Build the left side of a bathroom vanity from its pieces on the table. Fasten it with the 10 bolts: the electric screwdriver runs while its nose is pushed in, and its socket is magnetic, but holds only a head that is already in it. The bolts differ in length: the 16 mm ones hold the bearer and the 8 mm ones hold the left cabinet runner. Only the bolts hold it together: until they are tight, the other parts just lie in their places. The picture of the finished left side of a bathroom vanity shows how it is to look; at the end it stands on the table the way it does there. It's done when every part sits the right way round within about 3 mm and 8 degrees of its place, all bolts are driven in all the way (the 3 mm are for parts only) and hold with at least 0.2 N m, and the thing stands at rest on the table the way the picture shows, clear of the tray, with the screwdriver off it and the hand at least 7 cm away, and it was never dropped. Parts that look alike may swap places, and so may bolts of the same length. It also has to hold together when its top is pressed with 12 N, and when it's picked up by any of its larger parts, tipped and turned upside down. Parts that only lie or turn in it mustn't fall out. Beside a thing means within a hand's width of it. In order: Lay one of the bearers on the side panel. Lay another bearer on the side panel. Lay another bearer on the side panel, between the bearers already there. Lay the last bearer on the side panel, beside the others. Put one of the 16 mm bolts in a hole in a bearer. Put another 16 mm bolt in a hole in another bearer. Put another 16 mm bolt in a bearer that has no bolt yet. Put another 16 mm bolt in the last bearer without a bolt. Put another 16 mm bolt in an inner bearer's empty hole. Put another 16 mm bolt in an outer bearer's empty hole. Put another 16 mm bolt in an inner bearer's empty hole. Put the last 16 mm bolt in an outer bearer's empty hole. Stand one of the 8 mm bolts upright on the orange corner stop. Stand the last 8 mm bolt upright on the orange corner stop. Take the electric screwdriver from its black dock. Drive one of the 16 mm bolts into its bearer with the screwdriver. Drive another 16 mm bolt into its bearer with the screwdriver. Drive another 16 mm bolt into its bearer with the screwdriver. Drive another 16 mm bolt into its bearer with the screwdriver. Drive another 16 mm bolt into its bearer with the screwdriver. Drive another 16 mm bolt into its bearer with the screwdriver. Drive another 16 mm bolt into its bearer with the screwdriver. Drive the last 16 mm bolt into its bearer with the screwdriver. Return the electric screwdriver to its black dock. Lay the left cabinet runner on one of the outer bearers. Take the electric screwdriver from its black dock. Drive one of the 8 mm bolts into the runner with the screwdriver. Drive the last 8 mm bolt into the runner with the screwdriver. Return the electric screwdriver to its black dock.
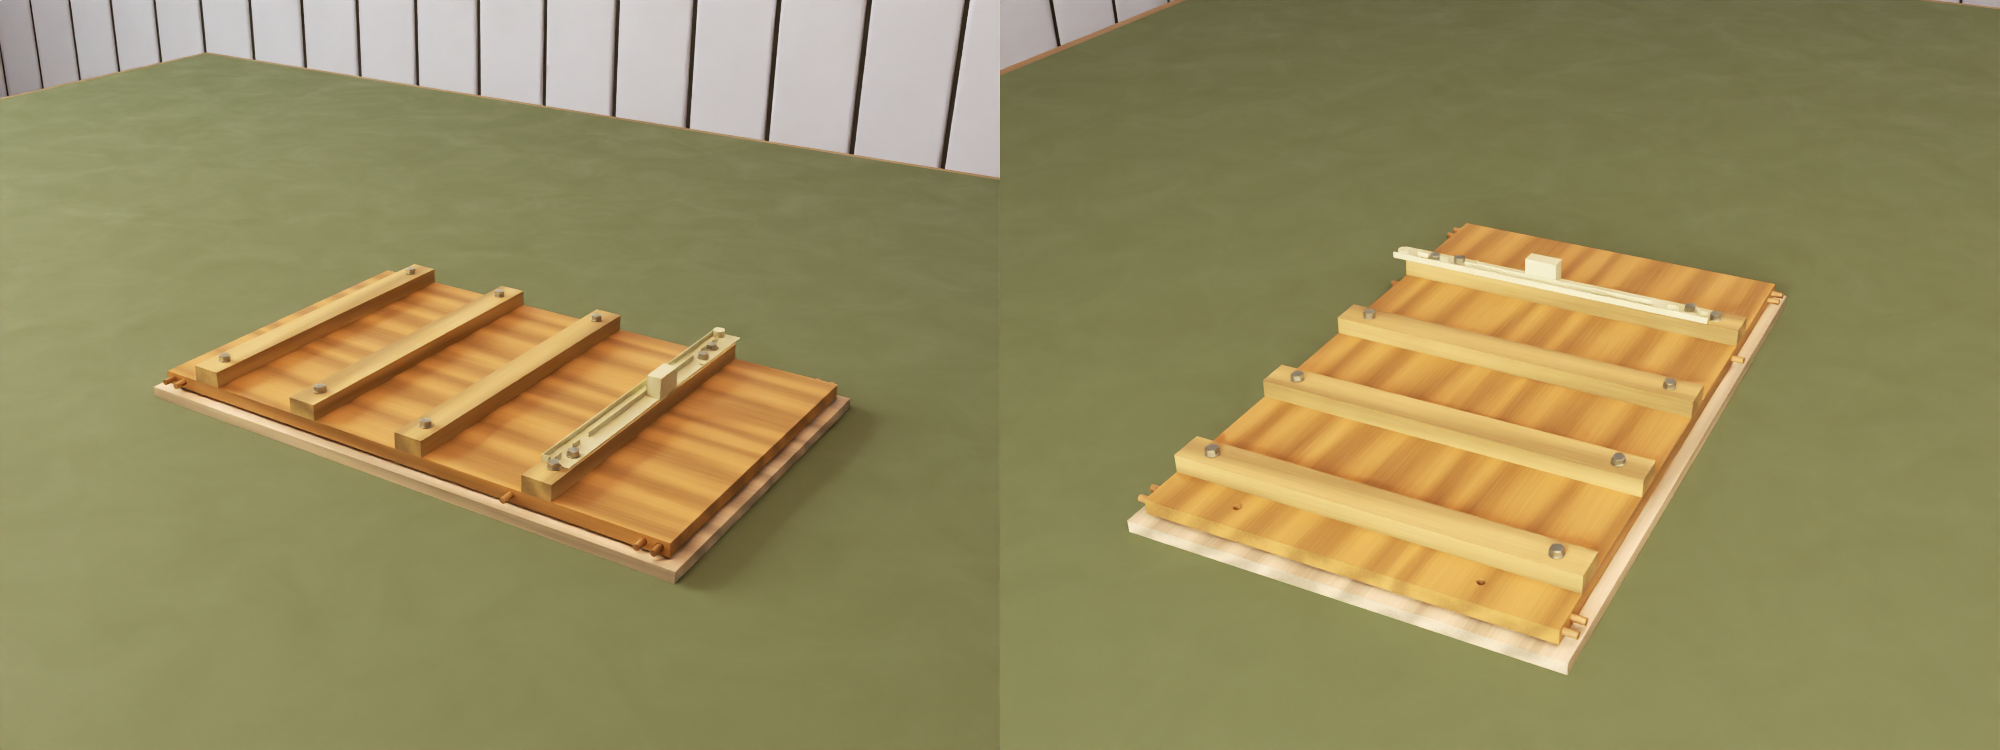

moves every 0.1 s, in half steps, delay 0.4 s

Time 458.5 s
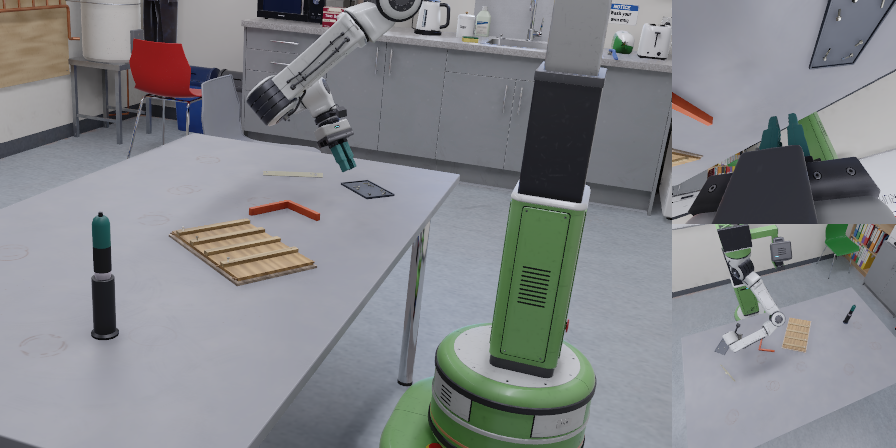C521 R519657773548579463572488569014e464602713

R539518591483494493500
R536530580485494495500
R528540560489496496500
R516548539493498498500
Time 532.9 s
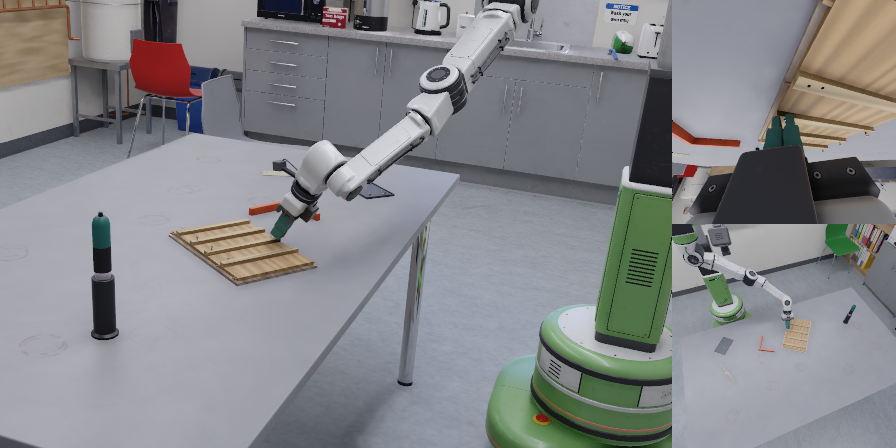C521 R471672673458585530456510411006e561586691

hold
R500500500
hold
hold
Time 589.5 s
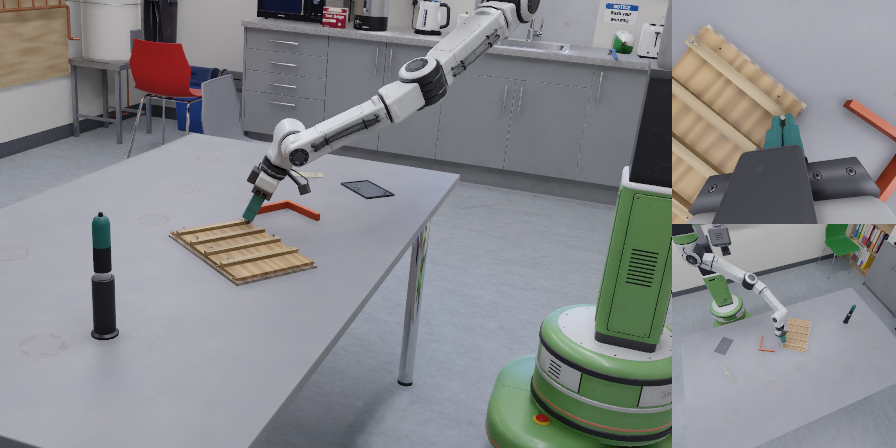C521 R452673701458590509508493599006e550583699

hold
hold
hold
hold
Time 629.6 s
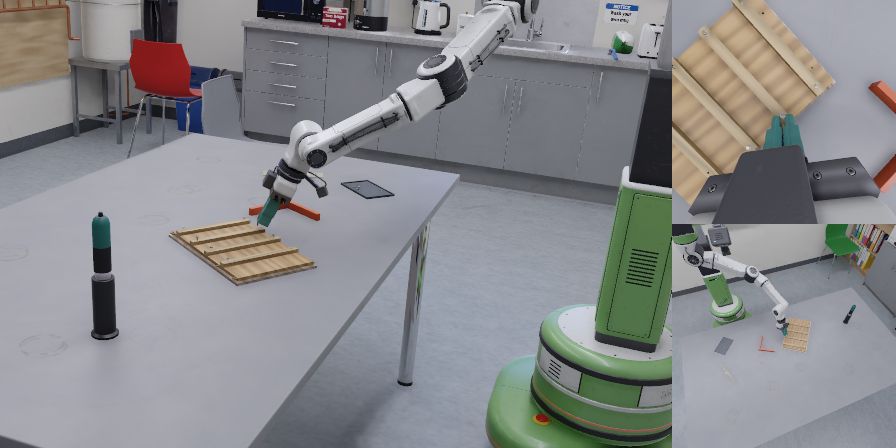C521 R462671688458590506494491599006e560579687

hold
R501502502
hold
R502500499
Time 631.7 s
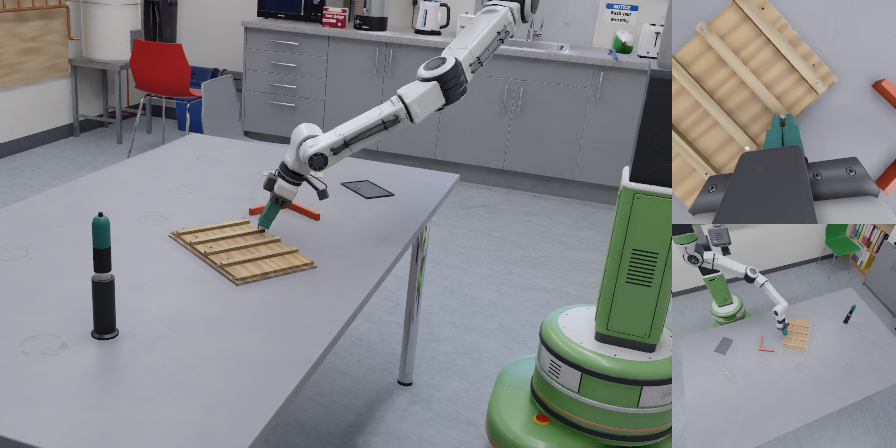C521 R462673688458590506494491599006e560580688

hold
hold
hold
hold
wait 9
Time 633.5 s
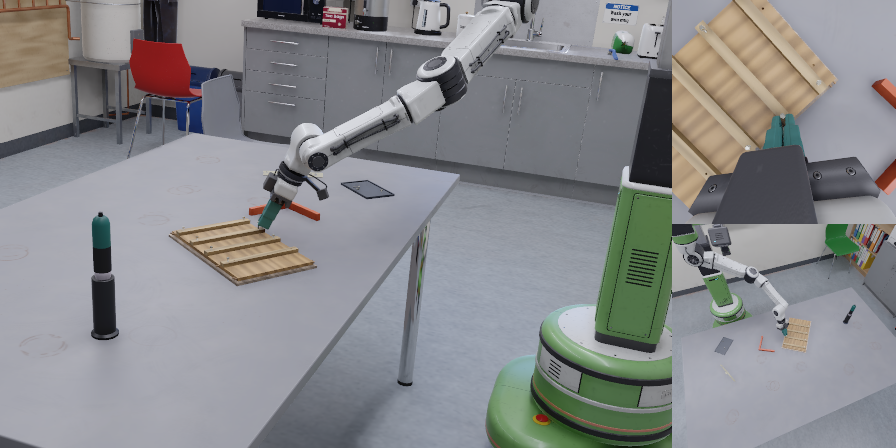C521 R462673688458590506494491599006e560580688

hold
hold
hold
hold
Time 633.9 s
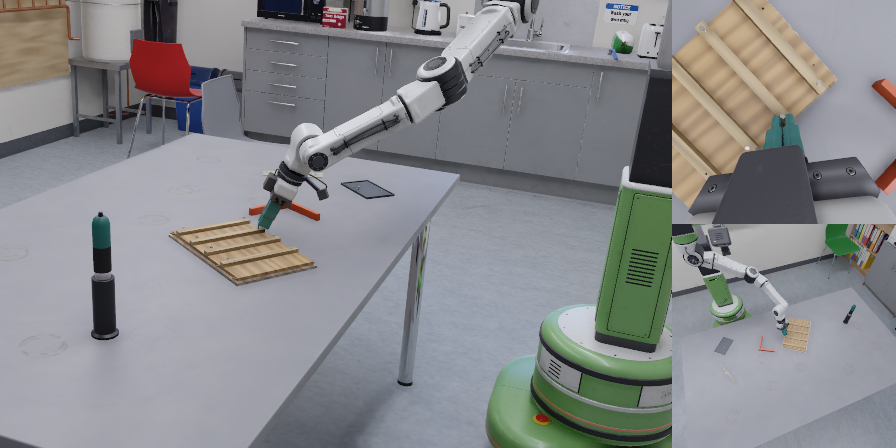C521 R462673688458590506494491599006e560580688

hold
hold
hold
hold
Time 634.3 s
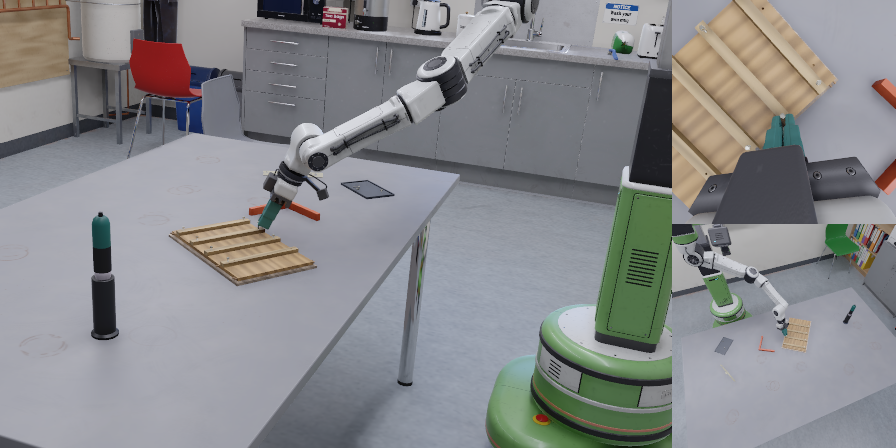C521 R462673688458590506494491599006e560580688

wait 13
R503500500
hold
hold
R500502500
hold
R500502500
hold
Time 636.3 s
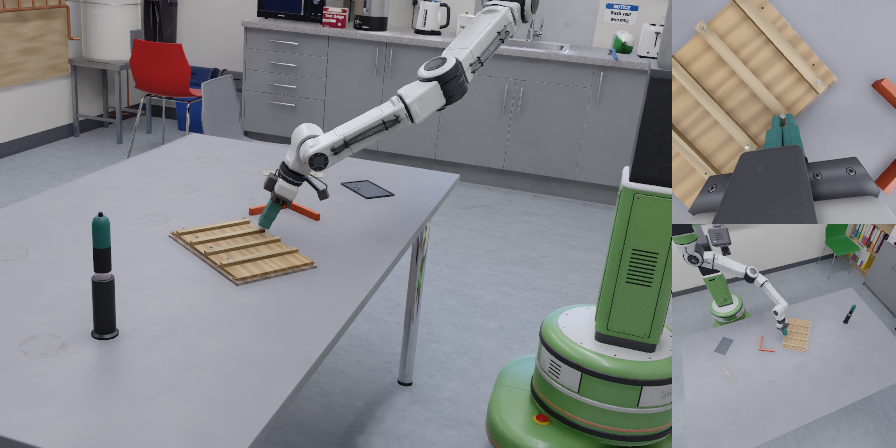C521 R462673688458590506494491599006e560580688

hold
hold
hold
hold
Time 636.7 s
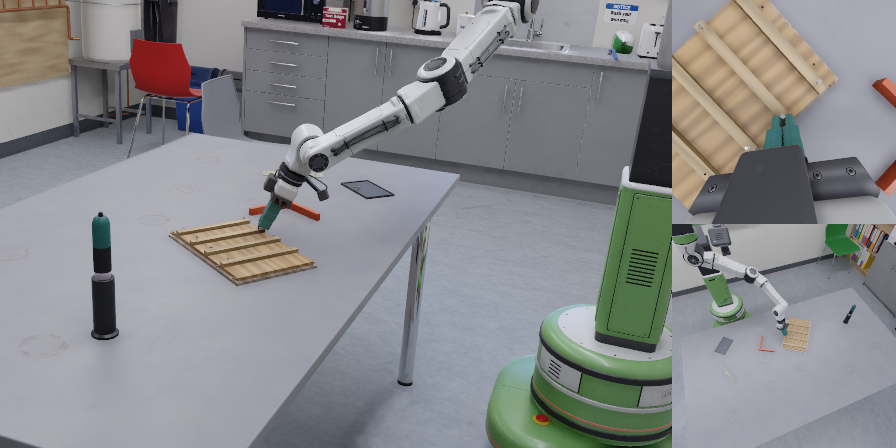C521 R462673688458590506494491599006e560580688

hold
hold
hold
hold
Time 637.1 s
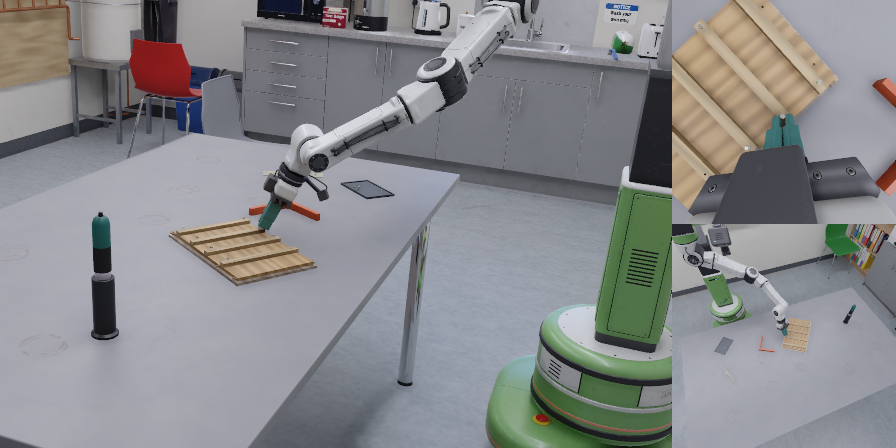C521 R462673688458590506494491599006e560580688

hold
hold
hold
hold
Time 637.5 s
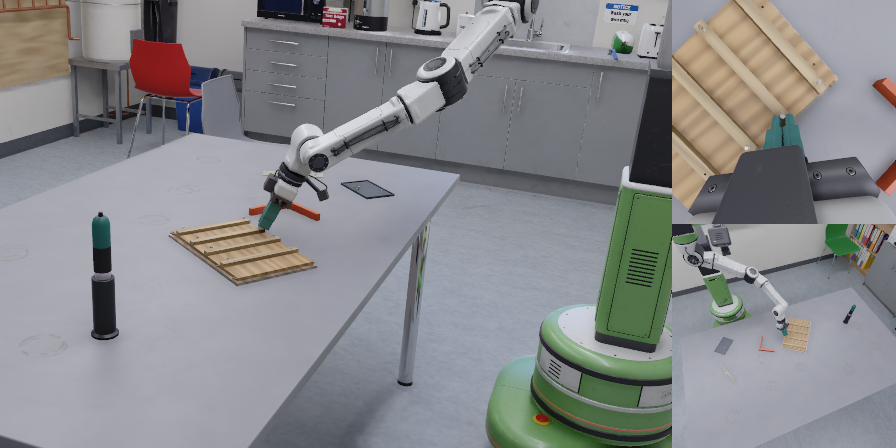C521 R462673688458590506494491599006e560580688

hold
hold
hold
hold
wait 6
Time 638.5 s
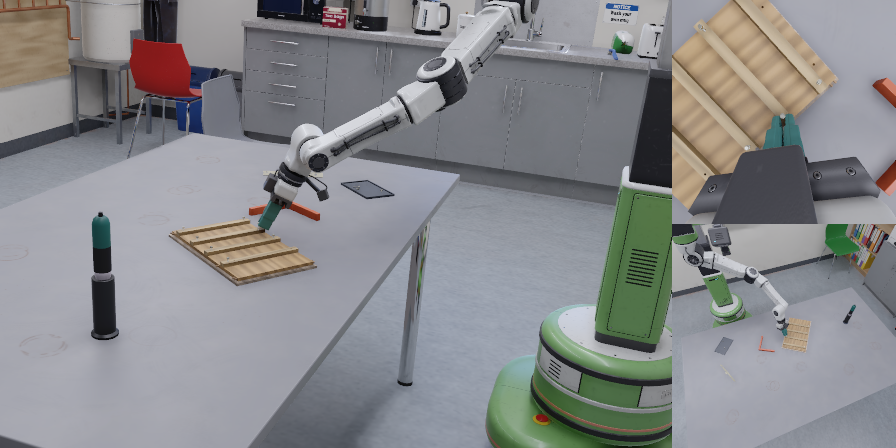C521 R462673688458590506494491599006e560580688

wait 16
R502500499500500500508
hold
hold
hold
hold
hold
hold
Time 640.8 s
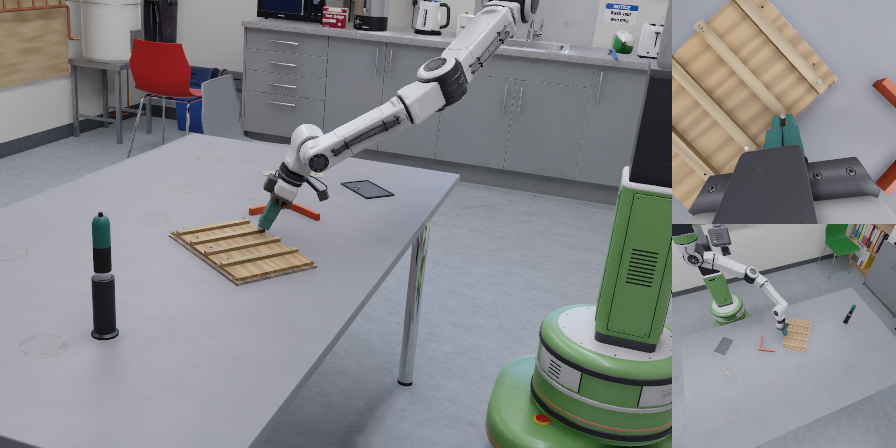C521 R462673688458590506494491599006e560581688

hold
hold
hold
hold
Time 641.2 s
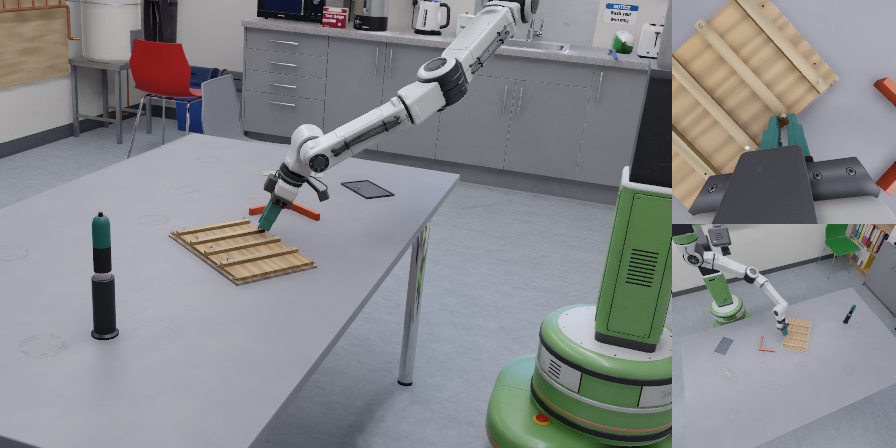C521 R463673687458590506494491599014e560581688

hold
hold
hold
hold
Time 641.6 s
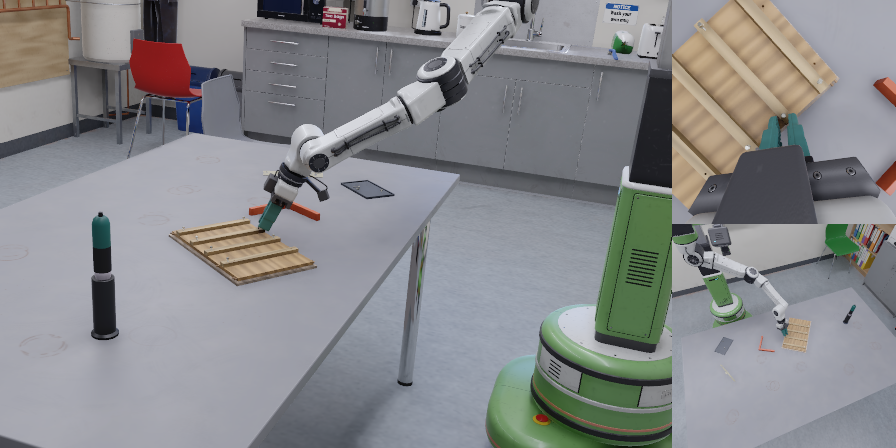C521 R463673687458591506494491599014e560581688

hold
hold
hold
hold
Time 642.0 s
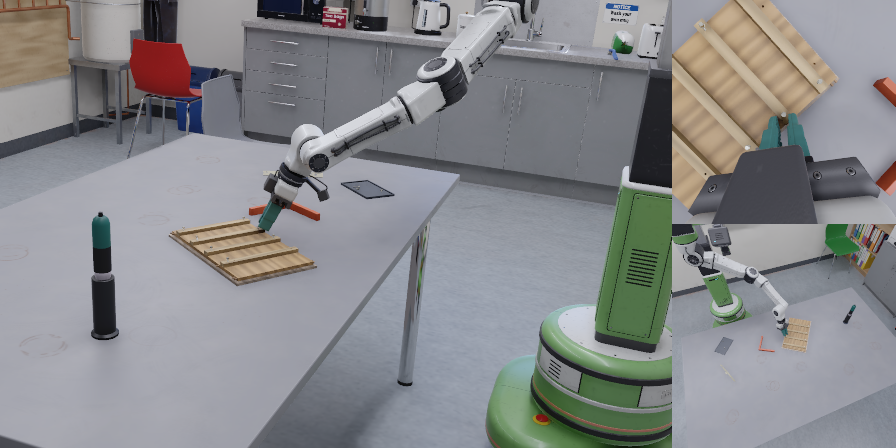C521 R463673687458590506494491599014e560581688

hold
hold
hold
hold
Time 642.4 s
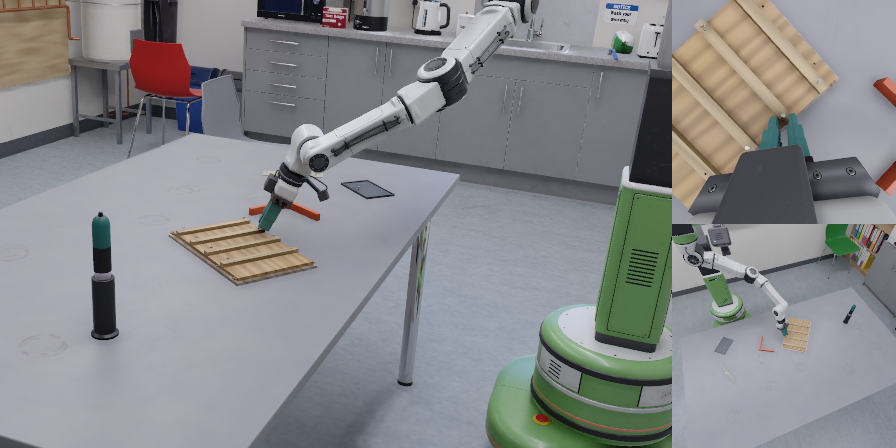C521 R463673687458590506494491599014e560581688

hold
hold
hold
hold
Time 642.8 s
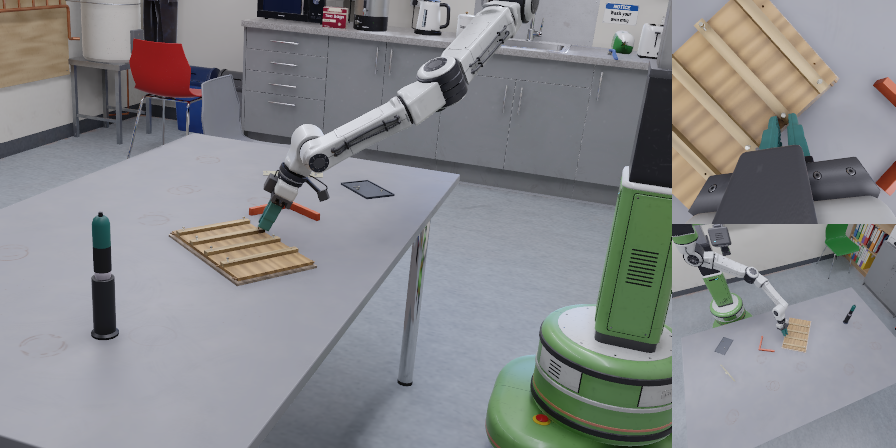C521 R463673687458590506494491599014e560581688

hold
hold
hold
hold
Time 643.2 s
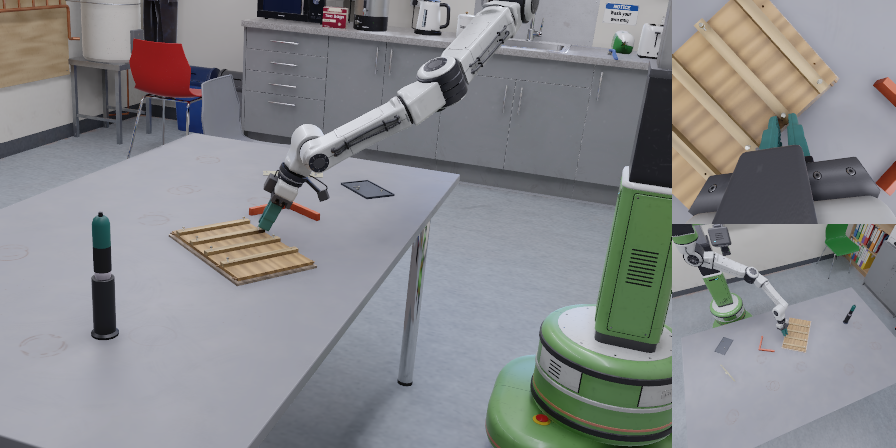C521 R463673687458590506494491599014e560581688

hold
hold
hold
hold
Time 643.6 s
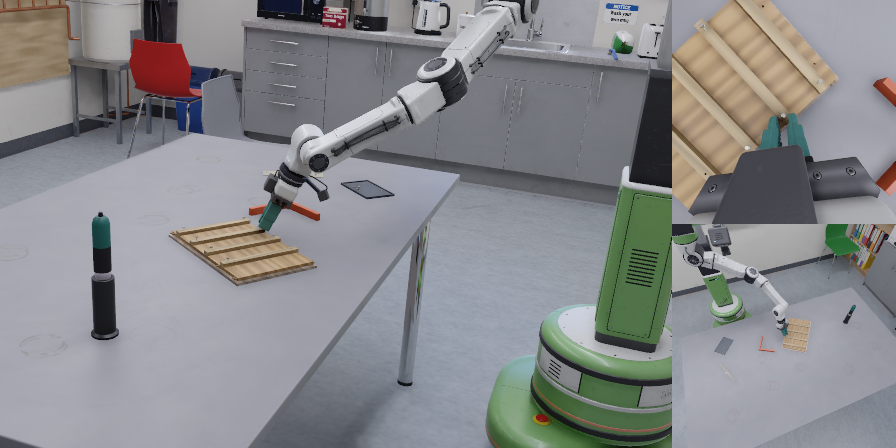C521 R463673687458590506494491599014e560581688

hold
hold
hold
hold
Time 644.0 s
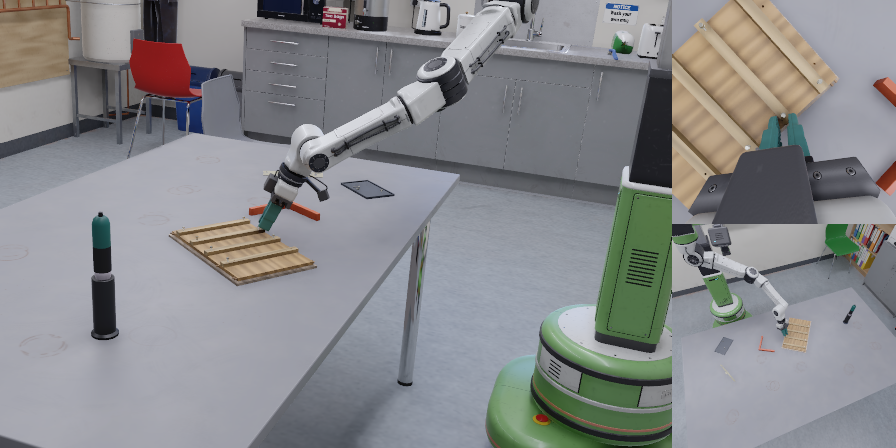C521 R463673687458590506494491599014e560581688

hold
hold
hold
hold
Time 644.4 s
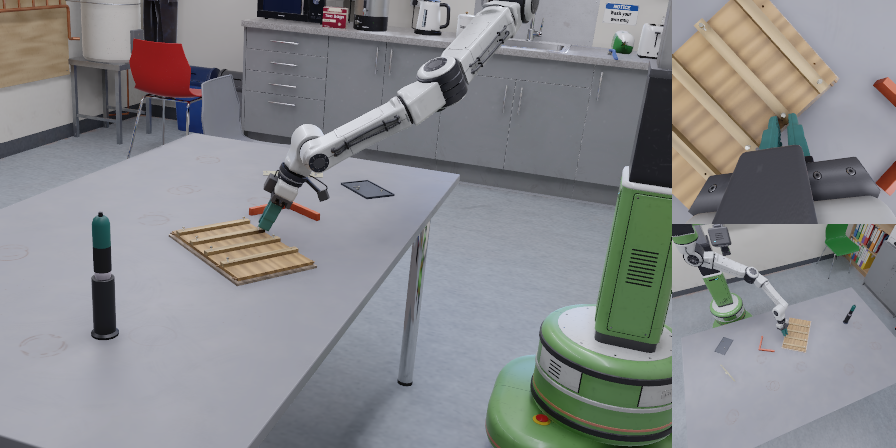C521 R463673687458590506494491599014e560581688

hold
hold
hold
hold
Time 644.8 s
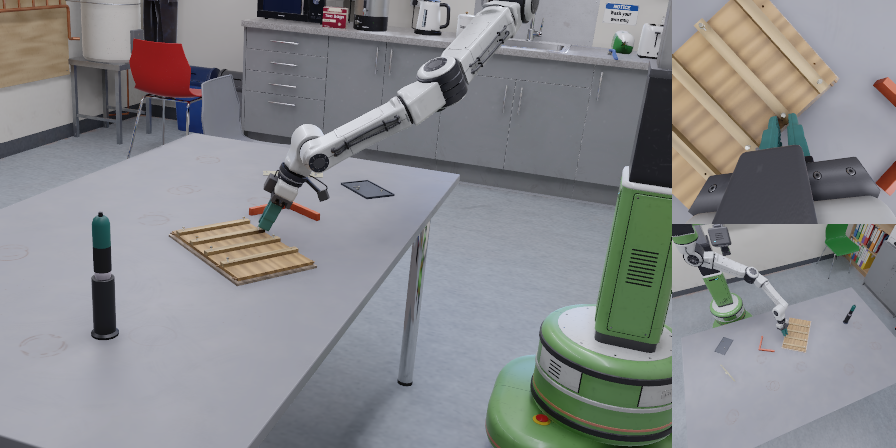C521 R463673687458590506494491599014e560581688

hold
hold
hold
hold
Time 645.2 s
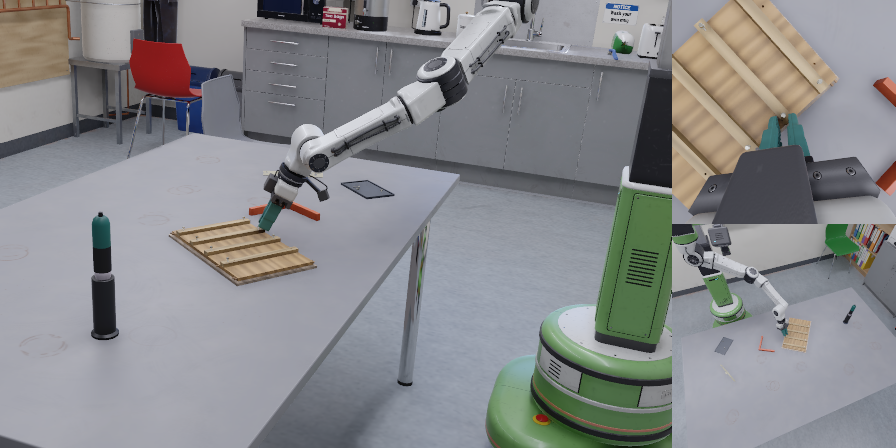C521 R463673687458590506494491599014e560581688

hold
hold
hold
hold
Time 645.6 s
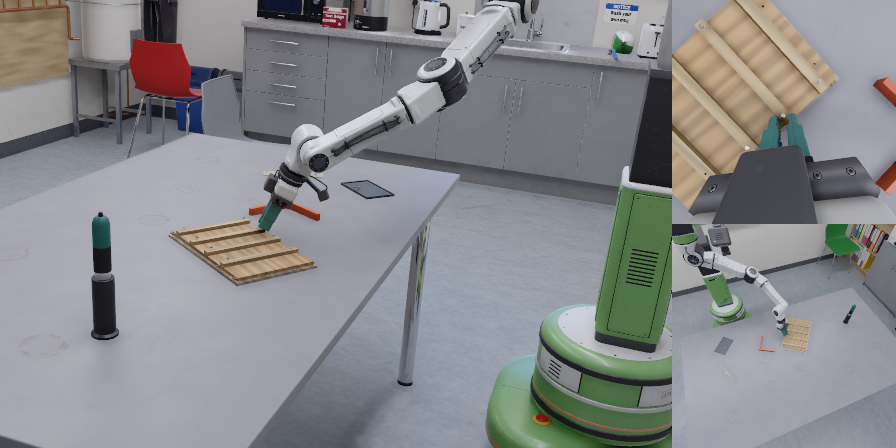C521 R463673687458590506494491599014e560581688

hold
hold
hold
hold
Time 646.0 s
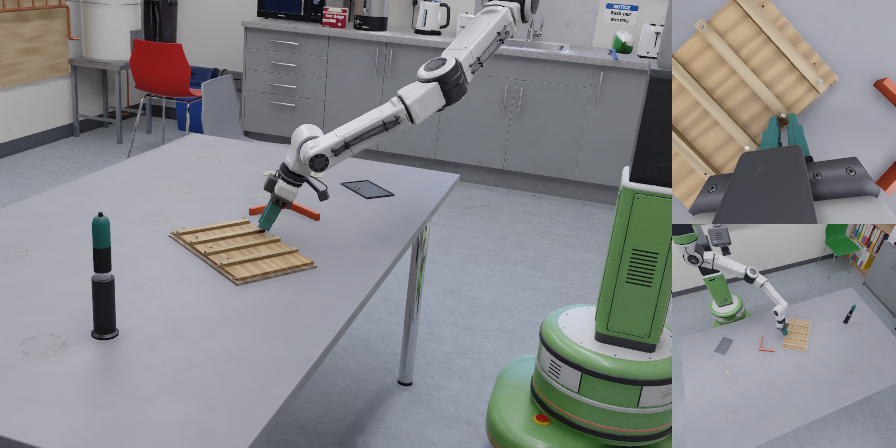C521 R463673687458590506494491599014e560581688

hold
hold
hold
hold
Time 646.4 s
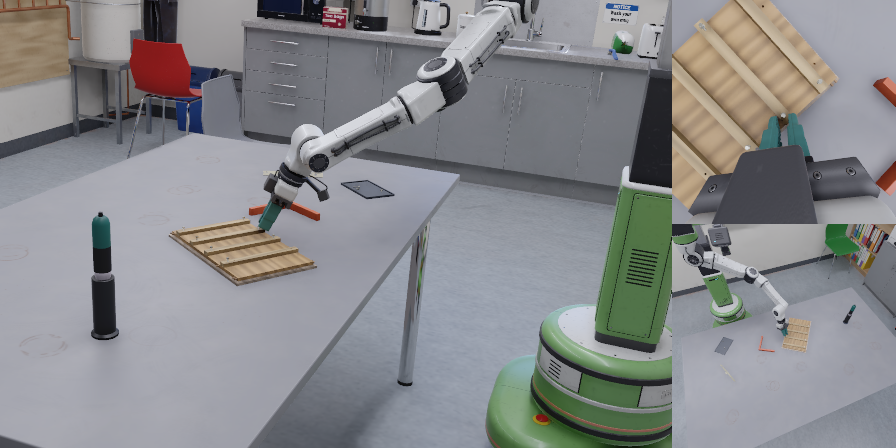C521 R463673687458590506494491599014e560581688

hold
hold
hold
hold
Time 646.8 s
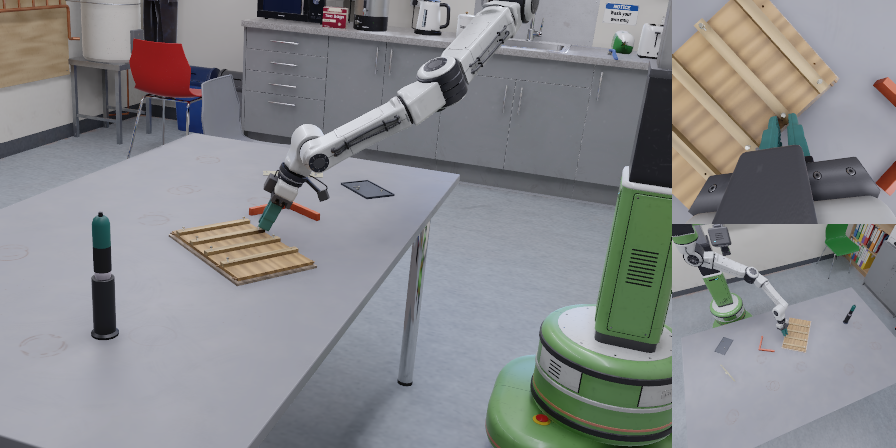C521 R463673687458590506494491599014e560581688

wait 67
R500496500
R500490500
R500480500
R498466501
R501452510500500500497
R508440525500500503496
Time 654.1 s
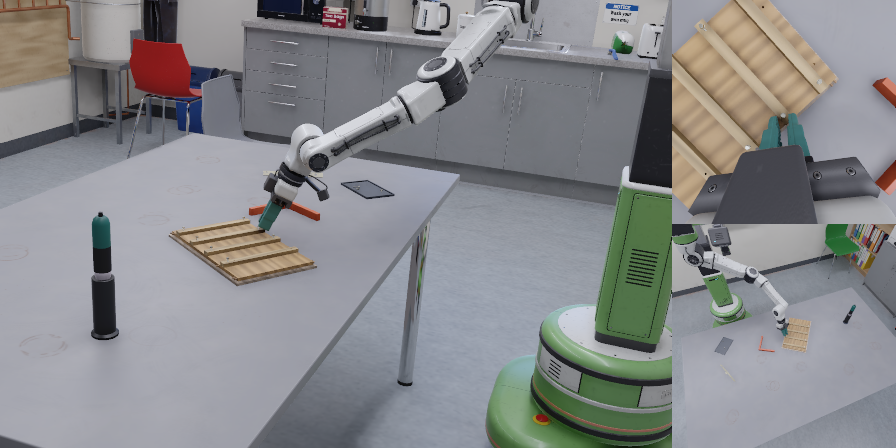C521 R462672687458590506494491599014e560580688

R522446547500502506508e523448459
R538462571499502508500
R545478588499502508500
R546484593498500510500
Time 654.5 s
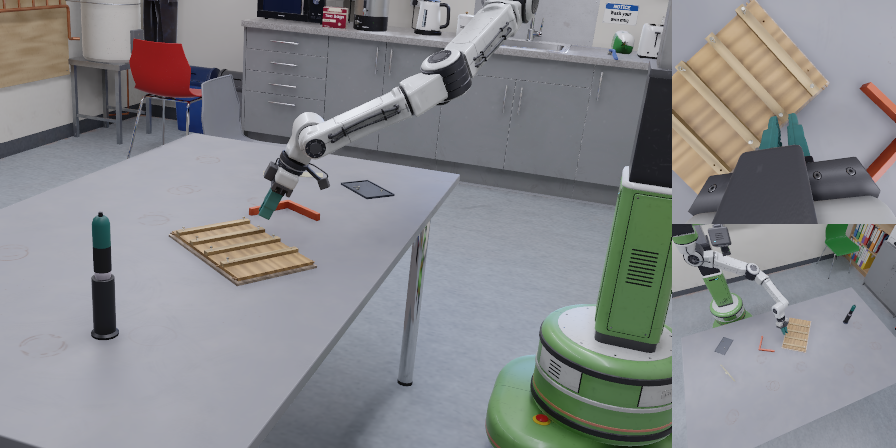C521 R463663690457590505494491599014e562573682

R546486593498500510500
R550490594498502510500
R550492594499502511500
R550494594499500511500e527546506
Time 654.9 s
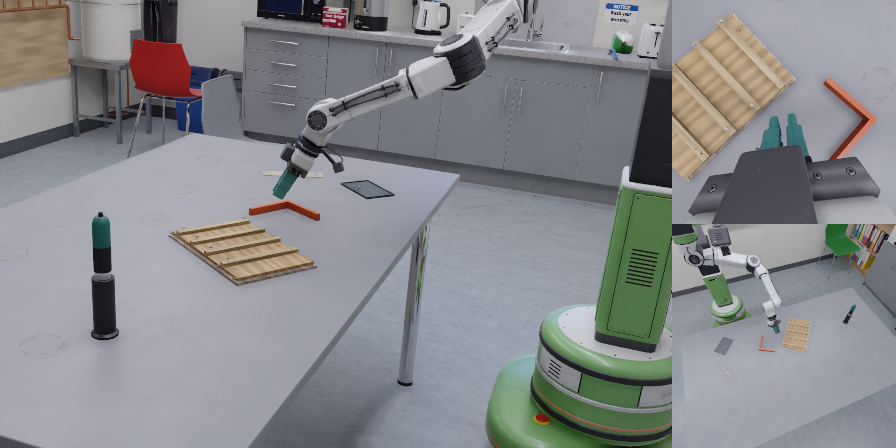C521 R472657707451587505495492600012e567565676

R548496591498500510503
R546498590498500510500
R546498593496500511500
R547498594496500511500
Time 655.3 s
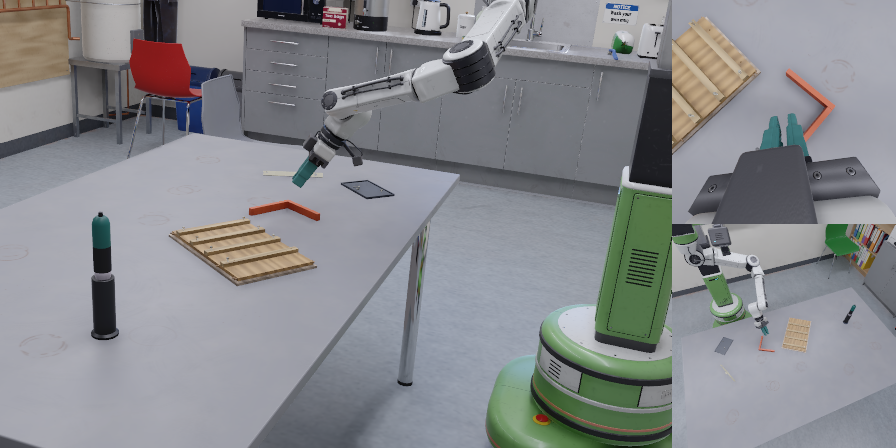C521 R483655727444583504497493600012e573571675

R550500594496500511497e513560536
R552502593498502513500
R553506594498502513500
R553510592498500510496
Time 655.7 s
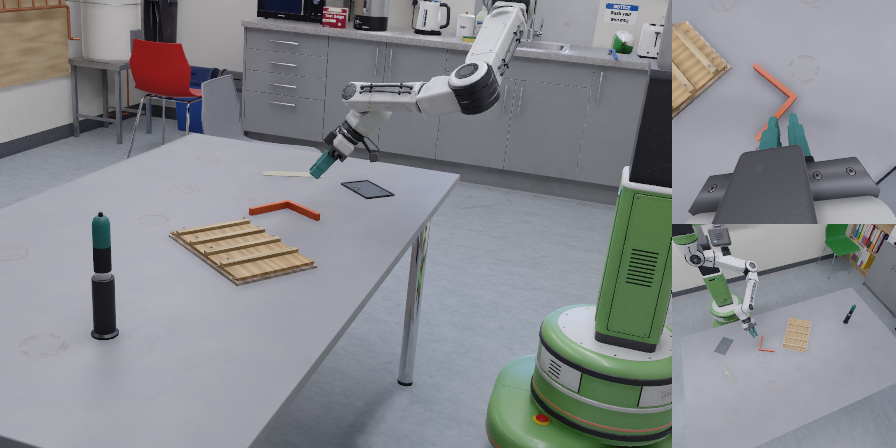C521 R493655747438578503498495600015e577585681

R552512593498500510508
R550514591496500511500e500556561
R549514593496500511500
R550512594496500511500
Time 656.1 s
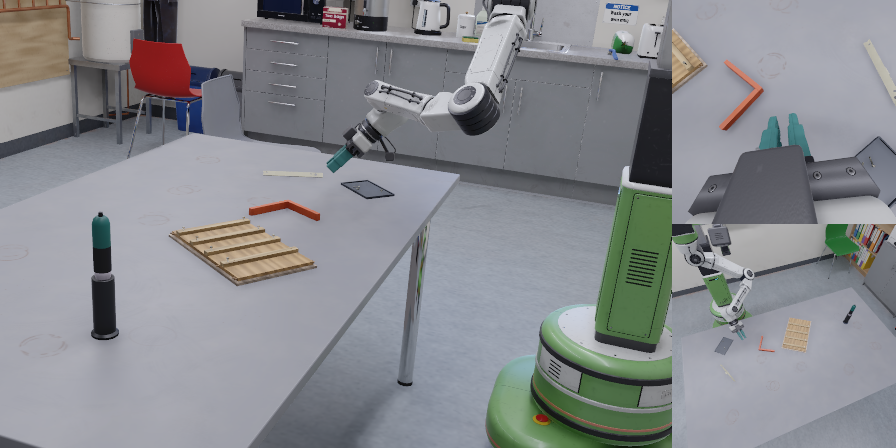C521 R504656767431573502499496600011e580598691

R546518590498500510500
R541528578498502510500
R531538560498502507500
R521548540498500504503
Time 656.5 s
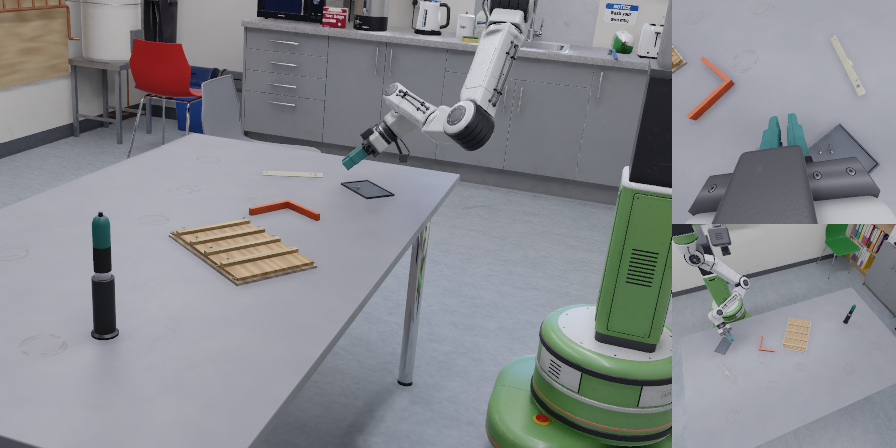C521 R516659789425566500499498600013e581610705

R511548522
R505540509
R503530503500500500497
R500520500
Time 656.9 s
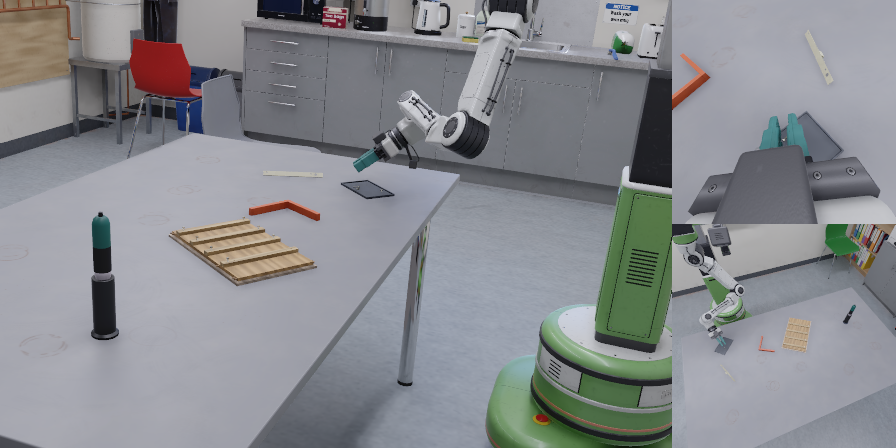C521 R522667800422563500500499600013e582617717

R500510500
R500502500500500500496
R500500500500500500508
hold
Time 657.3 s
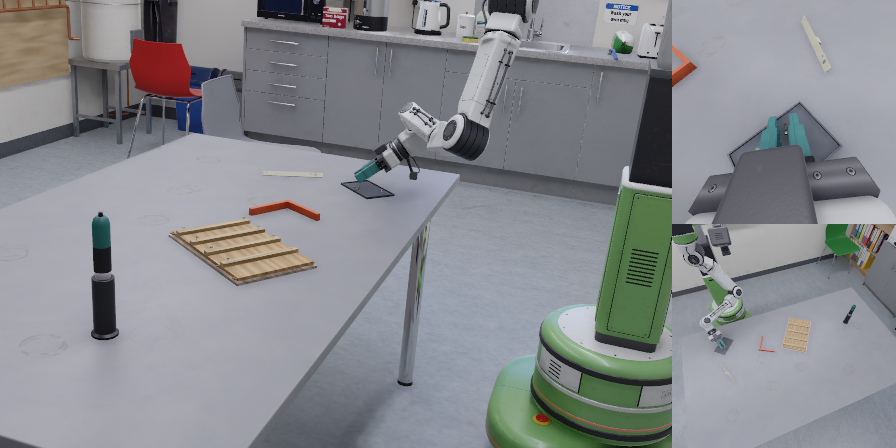C521 R522674801422562500499500600016e583618719

hold
R500498500
hold
R500498500500500500497
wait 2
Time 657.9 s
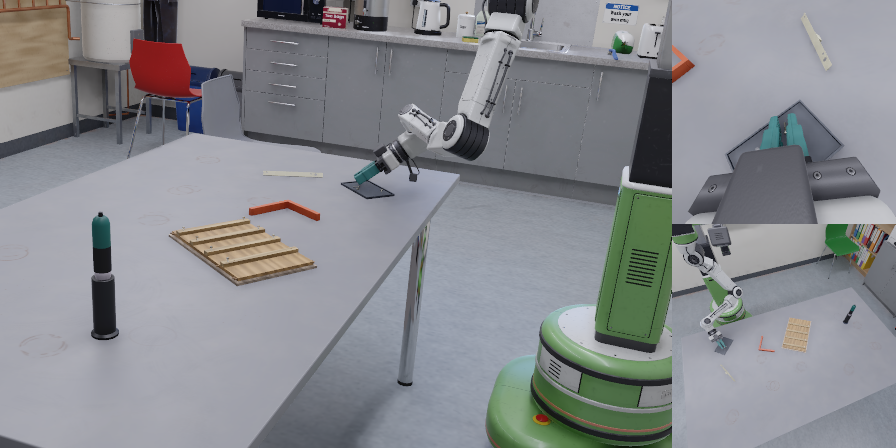C521 R522674801422562500499500600014e583618719

R500500500500500500508
hold
hold
hold
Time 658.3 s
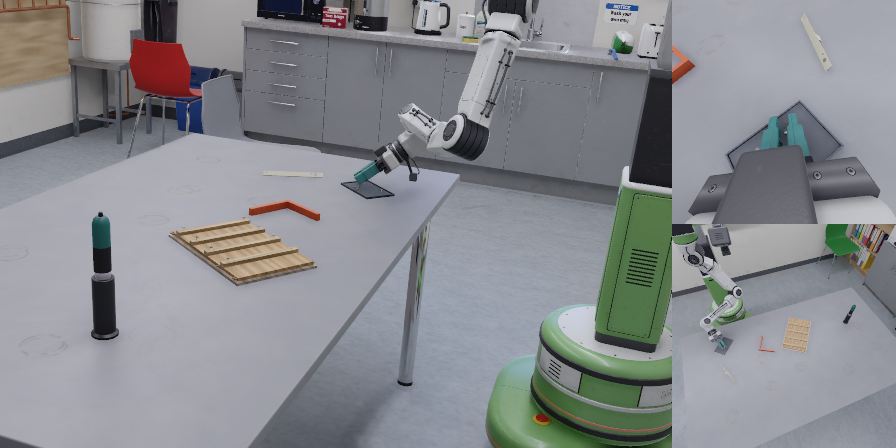C521 R522674801422562500499500600011e583618719

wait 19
R499504498
R499508498
R500510497
R502510499
R502508499
R503506500
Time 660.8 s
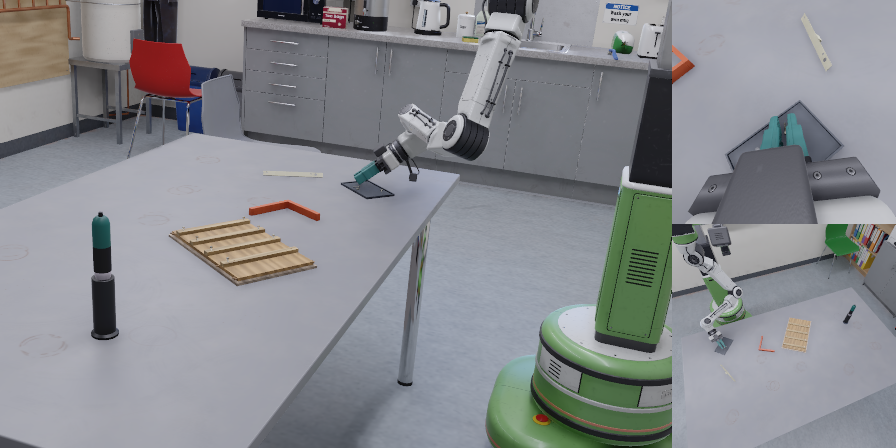C521 R522675801422563500499500600012e583618719

hold
R500502500
R498502501
R498502501
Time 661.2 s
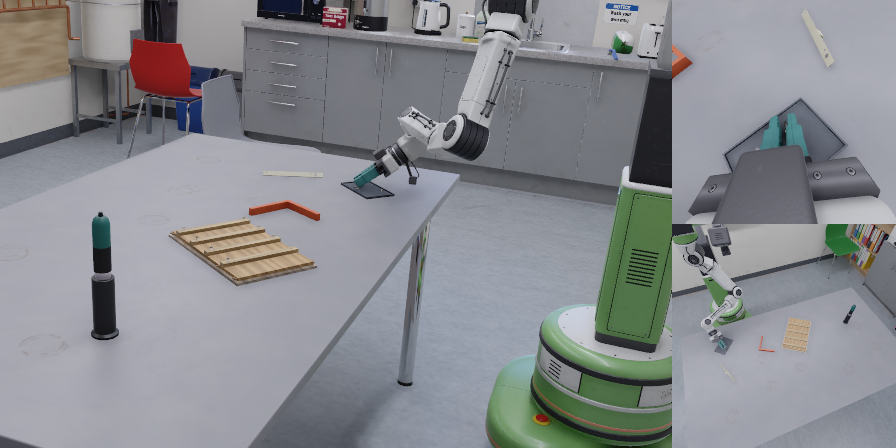C521 R522677800422562500499500600012e583619720

R500502500
R500500500
hold
hold
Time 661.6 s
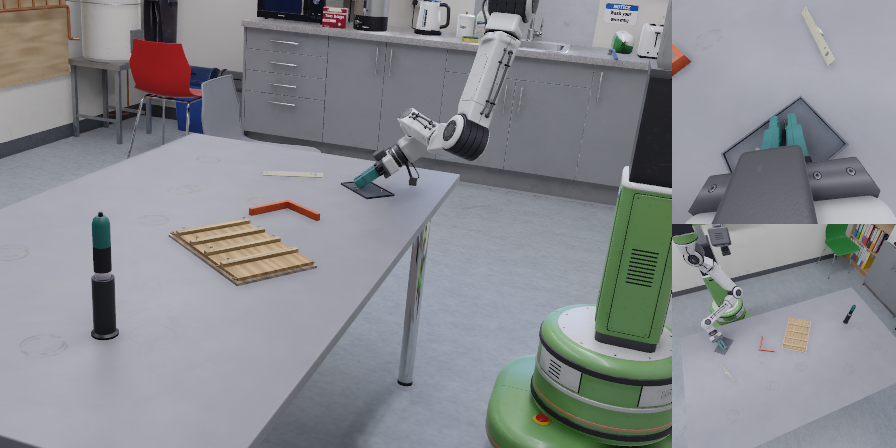C521 R522677801422563500499500600012e583619720

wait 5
R500500500500500500497
hold
hold
hold
hold
R500500500500500500497
hold
hold
hold
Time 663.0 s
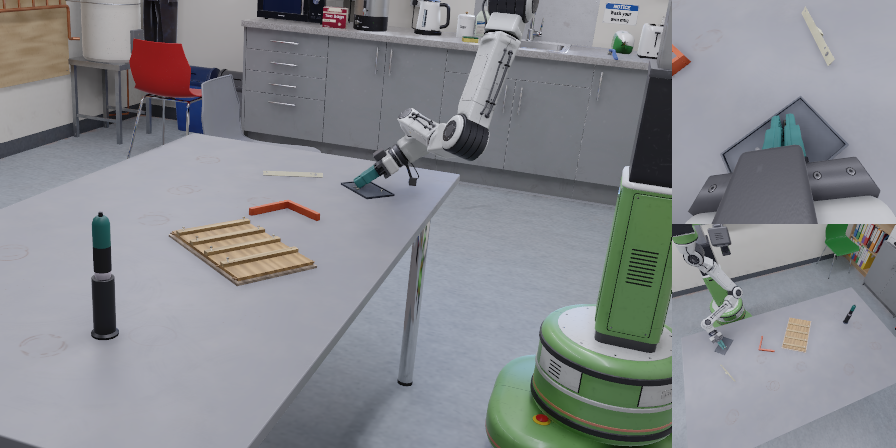C521 R522677801422562500499500600008e583619720

hold
hold
hold
hold
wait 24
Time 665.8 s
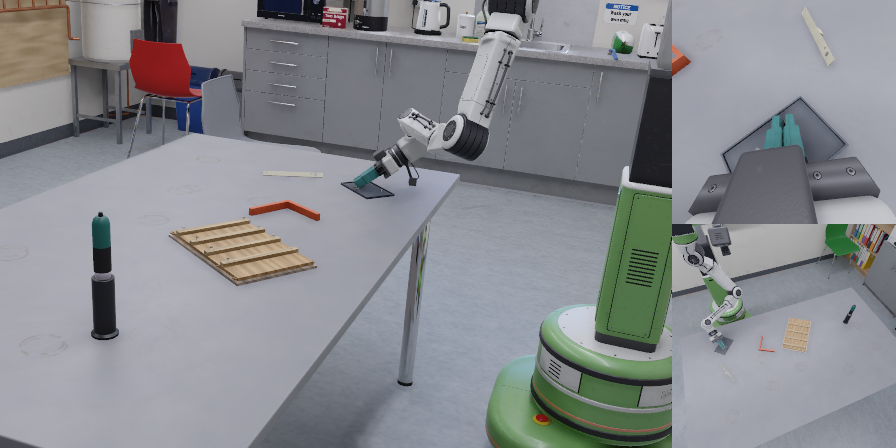C521 R522677801422562500499500600006e583619720

R500498500
R500494500
R500486500
R500476500
R502466499
R498452491504498499500
R490442479510494499500
R485446458520486499500
